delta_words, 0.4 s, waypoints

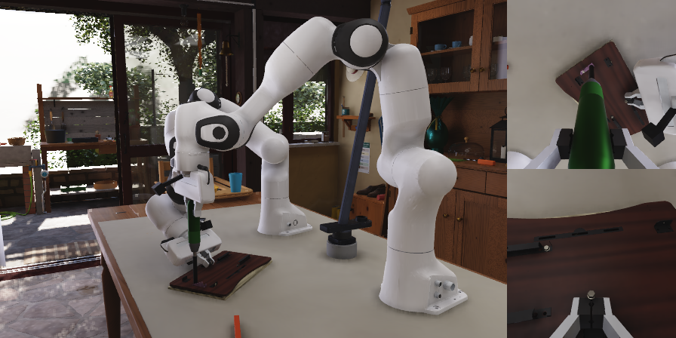R -142 457 1261, 68 55 -48, -57 -1 -82, 2. L -163 265 1128, -1 100 -2, -50 1 86, 33. Camera 487, 0 14 99, 100 1 0

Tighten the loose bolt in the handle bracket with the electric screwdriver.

R right 1 down 3 away 1 tipaway 0 close 2 L down 2 tipaway 1 close 33
